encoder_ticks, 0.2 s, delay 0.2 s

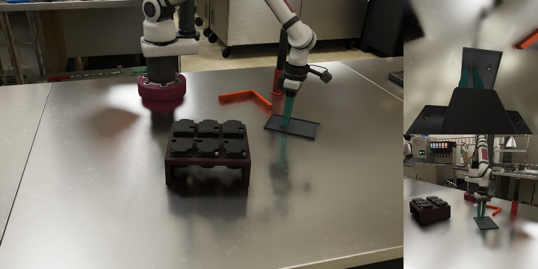R joints -43 53 82 -16 56 155, 344 315 26, -2 -4 -100, -81 59 -1, 10. Camera 1201 -133 531, -84 19 -51, 22 98 1
1561,2652,2981,1869,2682,3816,10

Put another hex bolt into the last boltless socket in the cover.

1554,2668,2945,1841,2733,3728,10
